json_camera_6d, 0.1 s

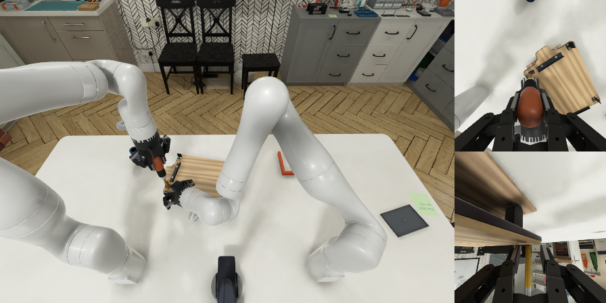R -214 151 798, -62 -3 78, -64 60 -49, 34. L -238 34 694, -1 63 78, 70 -55 45, 34. Camera 1581, 0 -63 -77
{"right": {"position": [-0.214, 0.151, 0.798], "rotation": [0.454, 0.800, 0.393, -0.636, 0.599, -0.486], "gripper": 0.034}, "left": {"position": [-0.238, 0.034, 0.694], "rotation": [-0.710, -0.550, 0.440, 0.704, -0.548, 0.451], "gripper": 0.034}}

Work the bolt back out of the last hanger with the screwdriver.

{"right": {"position": [-0.214, 0.152, 0.800], "rotation": [0.454, 0.801, 0.390, -0.636, 0.598, -0.489], "gripper": 0.033}, "left": {"position": [-0.238, 0.034, 0.694], "rotation": [-0.709, -0.548, 0.444, 0.705, -0.546, 0.452], "gripper": 0.000}}
